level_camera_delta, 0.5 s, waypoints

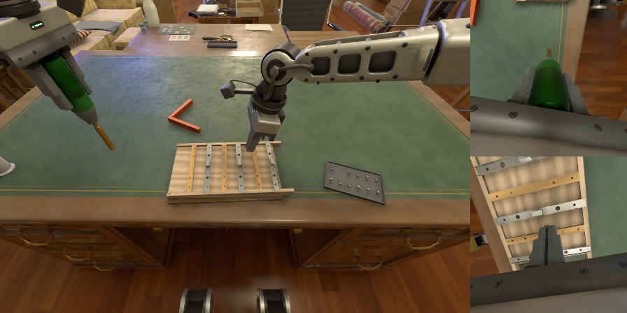R 40 364 341, -21 98 -3, -6 2 100, 2. L -283 192 302, 1 100 0, -21 0 -98, 38. Base. Head 0 50. Camera 455, 0 77 64, 100 0 0

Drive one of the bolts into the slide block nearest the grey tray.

R506498495495496541498 L563497505499500501462 B500500500 E504500
